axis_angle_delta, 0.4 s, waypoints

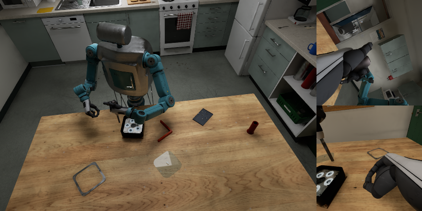R 470 -43 899, -11 70 -70, 99 14 -1, 0, tips 19 43 107, 19 51 107, 7 45 63. L 450 88 1095, -62 -71 32, -73 68 9, 0, tips 65 -96 79, 21 -31 70, 5 -31 61. Base. Camera 1103 636 1902, -63 -23 -75, -31 95 -3

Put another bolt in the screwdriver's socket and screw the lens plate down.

right position: 0.7 1.8 1.7; rotation: 0.97 0.15 0.19 26.6; gripper: 0.0; thumb: 0.1 1.1 -0.8; index: 0.2 -1.0 -0.7; middle: 0.0 -0.1 0.3
left position: 0.0 -0.1 0.1; rotation: 0.66 -0.75 -0.05 0.2; thumb: -0.1 0.0 0.1; index: 0.1 -0.1 -0.5; middle: 0.1 -0.2 -0.2
base: 0.0 0.0 0.0
